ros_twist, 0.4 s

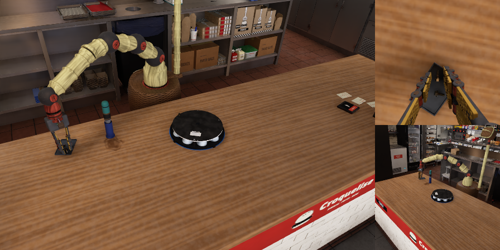R 496 -657 28, 13 3 -99, 22 -97 0, 28. Base. Camera 1682 -622 988, -70 37 -61, 45 89 3

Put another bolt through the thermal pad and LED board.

twist: {linear: {x: -0.002, y: 0.003, z: 0.027}, angular: {x: -0.01, y: 0.02, z: 0.09}}
gripper: {position: 0.020}
cmd_vel: {linear: {x: 0.000, y: 0.000}, angular: {z: 0.000}}
